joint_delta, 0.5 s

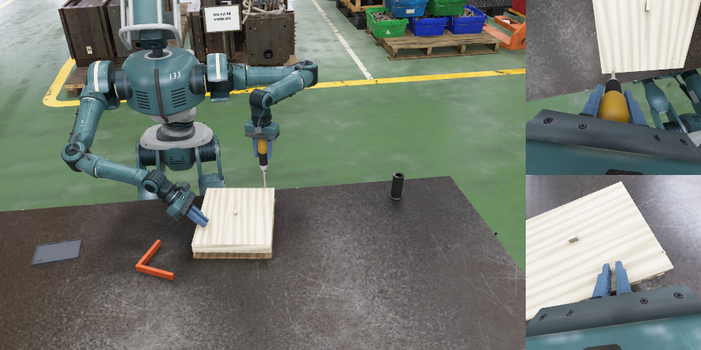R joints 63 12 -85 79 -109 39 -10, 497 136 72, 20 68 -70, 96 -28 0, 10. L joints 73 90 -69 132 -88 92 17, 311 352 204, 1 -1 -100, -42 -91 0, 36. Torso joints 379. Base. Camera 1708 289 1035, -84 4 -55, 7 100 -4

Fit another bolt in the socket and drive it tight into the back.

R499497499495501500498501 L498499499497498498497464
